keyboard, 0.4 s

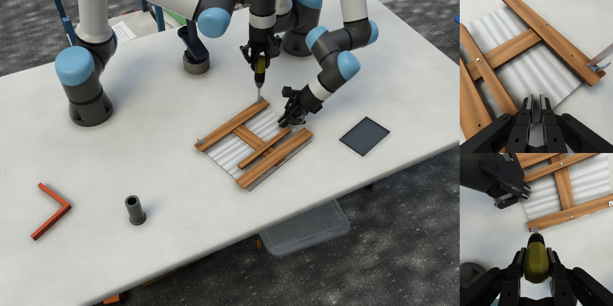R 88 874 1053, 1 100 -1, -91 1 -41, 33. L 172 1041 963, -60 80 -6, -9 0 100, 11. Camera 1073, -1 78 62, 100 1 0

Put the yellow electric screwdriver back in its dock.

R> r9 x11
